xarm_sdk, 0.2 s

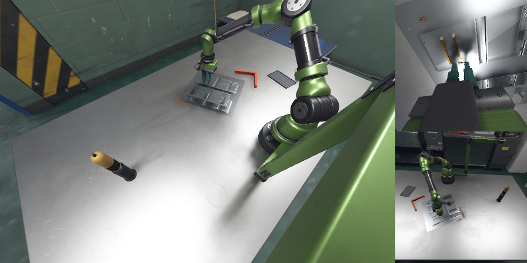R 488 -16 32, 0 0 -100, -92 -38 0, 16. Camera 31 455 531, 39 -35 -85, -66 -75 0
arm.set_servo_cartesian([488.4, -15.6, 32.4, 179.9, 0.1, -67.5])
arm.set_gripper_position(148)

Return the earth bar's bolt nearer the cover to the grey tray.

arm.set_servo_cartesian([487.7, -15.0, 30.9, 179.9, 0.1, -67.5])
